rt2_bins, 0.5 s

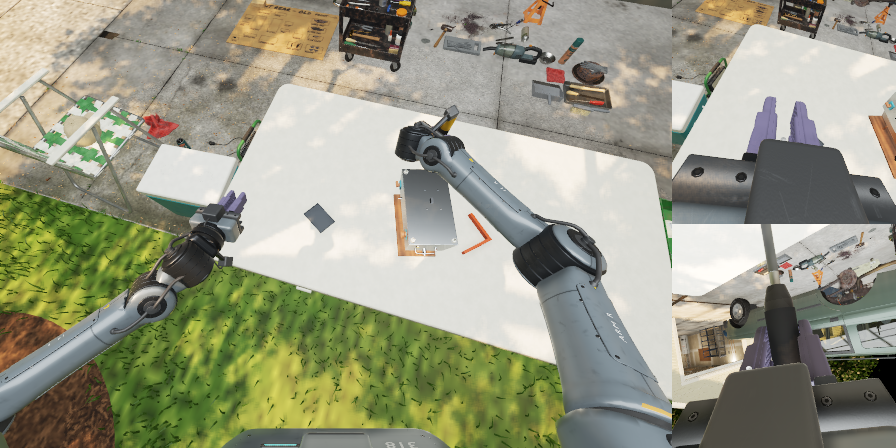R 733 -306 1149, 58 -61 -54, 72 69 0, 30. L 506 247 1187, 89 -16 -42, -18 -98 0, 18. Base. Head 0 69. Camera 216 0 1758, 36 0 -93, 0 -100 0

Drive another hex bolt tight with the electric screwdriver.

0 129 157 104 128 127 128 254 128 128 128 128 128 128 206 128 128 128 128 128
